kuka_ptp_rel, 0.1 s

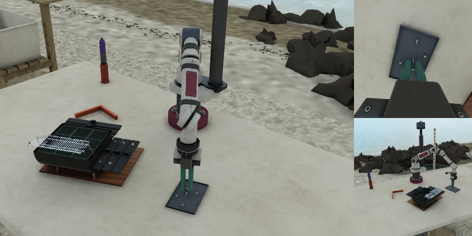R joints -38 53 79 -15 56 -8, 383 297 37, 0 0 -100, 52 -86 0, 10. Camera 1178 902 839, -68 -55 -49, -64 77 1

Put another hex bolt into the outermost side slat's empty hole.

PTP_REL {A1 -0.03, A2 0.17, A3 0.82, A4 0.35, A5 -1.18, A6 0.38}
GRIP(9.9)
